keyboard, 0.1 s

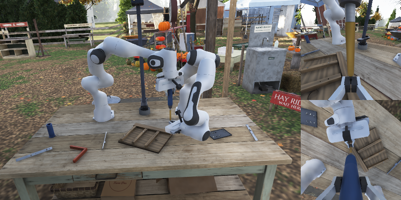R 104 461 1229, 0 100 0, -86 0 -51, 32. L 109 673 1224, -65 6 75, 76 0 65, 2. Camera 798, -2 38 93, 100 5 0

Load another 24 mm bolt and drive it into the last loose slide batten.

R> x31 L> x2
